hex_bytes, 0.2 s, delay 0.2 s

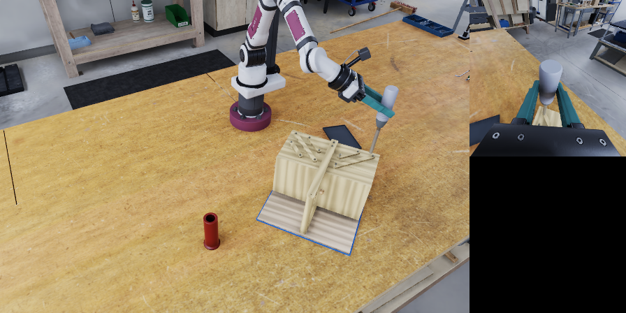R 412 541 795, 86 48 -16, -19 1 -98, 33. Camera 880, 1 67 74, 100 -1 0

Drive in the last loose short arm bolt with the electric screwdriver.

7518546AE800800800FFF
